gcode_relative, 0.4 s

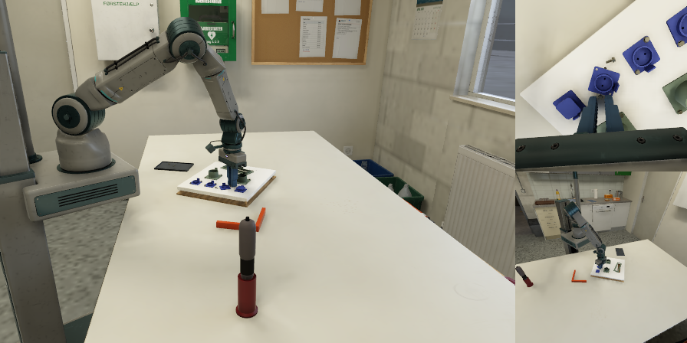R 514 -128 48, 0 0 -100, 2 100 0, 10. Base. Camera -253 -1186 569, 60 72 -34, 77 -64 2

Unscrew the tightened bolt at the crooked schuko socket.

G91 G1 X-2.4 Y-4.3 Z0.6 A0.0 B0.0 C-39.2 S10.2
